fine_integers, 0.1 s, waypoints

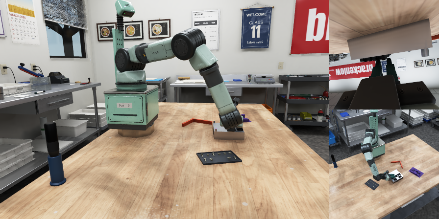R 494 -8 70, 12 93 -36, -99 13 0, 16. Camera 391 -1065 372, -21 95 -22, 98 21 -2
49390,-760,6986,-13640,15458,9312,1560

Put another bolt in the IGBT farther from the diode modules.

49392,-759,7388,-13704,15520,9302,1227
